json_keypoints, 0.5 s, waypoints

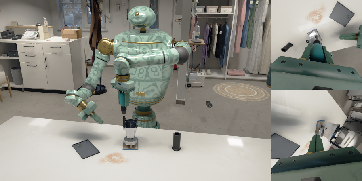R 443 -171 113, 0 76 -66, -51 56 65, 2. L 494 -26 261, 0 0 -100, -50 -86 0, 34. Base. Camera 1553 244 735, -92 -18 -35, -19 98 0
{"right": {"points": [443.4, -261.5, 192.0, 448.6, -177.0, 106.3, 437.5, -164.7, 120.5]}, "left": {"points": [493.3, -26.0, 381.4, 479.9, -49.3, 261.4, 507.2, -2.4, 261.5]}, "base": [0.0, 0.0, 0.000]}

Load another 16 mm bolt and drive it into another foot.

{"right": {"points": [419.1, -266.2, 185.7, 417.3, -168.0, 116.0, 419.8, -157.8, 133.3]}, "left": {"points": [492.8, -26.5, 376.6, 482.2, -45.9, 256.6, 504.5, -7.6, 256.6]}, "base": [0.0, -0.2, 0.000]}
